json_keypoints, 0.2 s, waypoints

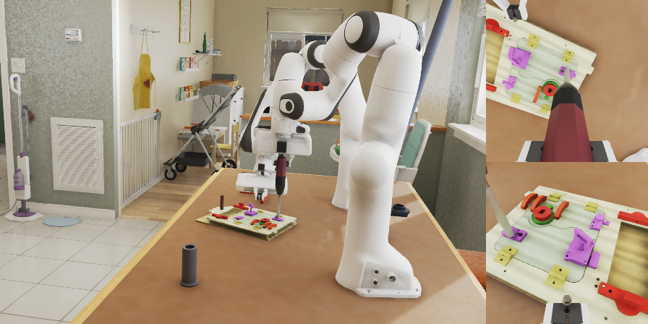R 411 -132 67, 0 86 -51, 100 0 0, 2. L 327 -18 232, 0 0 -100, -100 0 0, 34. Camera 208 1623 590, 15 -96 -22, -99 -16 4
{"right": {"points": [410.9, -235.5, 128.6, 400.2, -132.2, 67.5, 421.8, -132.3, 67.5]}, "left": {"points": [326.5, -17.9, 352.4, 300.0, -18.1, 232.3, 354.2, -18.0, 232.5]}}

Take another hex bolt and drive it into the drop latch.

{"right": {"points": [409.6, -223.8, 121.4, 400.0, -120.4, 60.5, 420.0, -120.4, 60.6]}, "left": {"points": [327.8, -16.6, 350.4, 318.0, -17.3, 230.4, 338.0, -17.2, 230.4]}}
